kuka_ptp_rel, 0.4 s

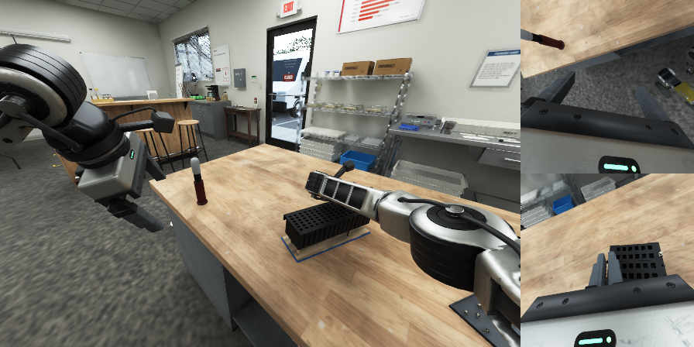R joints 85 -5 -111 32 -141 71 99, 723 -153 136, 67 -58 -46, -66 -75 -3, 6. L joints 96 76 -58 135 -84 102 -2, 347 281 289, 42 0 -91, -78 -51 -36, 108. Torso joints 337. Base. Camera 129 22 480, 87 22 -45, 24 -97 0

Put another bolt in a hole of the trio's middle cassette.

R: PTP_REL {A1 -0.74, A2 -0.55, A3 -0.16, A4 -1.34, A5 -0.17, A6 -0.74, A7 0.01}
R: GRIP(0.1)
